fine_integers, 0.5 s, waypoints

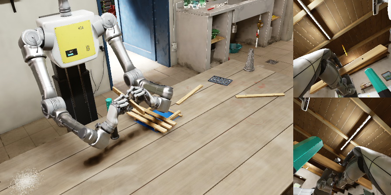R 646 6 246, -1 100 6, 7 -6 100, 10, tips 17 32 121, 18 67 124, 7 49 67, -11 46 60. L 621 2 242, -6 -100 -1, -8 2 -100, 24, tips 15 -23 122, 17 -78 124, 7 -47 81, -11 -43 71. Base. Camera 1571 -540 876, -71 49 -50, 60 79 -7
64573,584,24571,-709,-21103,-22484,998,1663,3160,12142,1823,6681,12365,691,4876,6750,-1074,4632,6017,62134,237,24230,185,-21685,21390,2367,1517,-2289,12184,1718,-7845,12363,673,-4706,8059,-1101,-4347,7118,0,0,0

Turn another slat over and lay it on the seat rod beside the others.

64568,600,24588,-711,-21104,-22481,0,1858,4401,11787,2047,5515,11872,692,4854,6816,-1071,4592,6053,62166,234,24213,234,-21703,21395,1459,1655,-2924,12186,1822,-7053,12365,673,-4701,8089,-1103,-4346,7127,5,14,-1
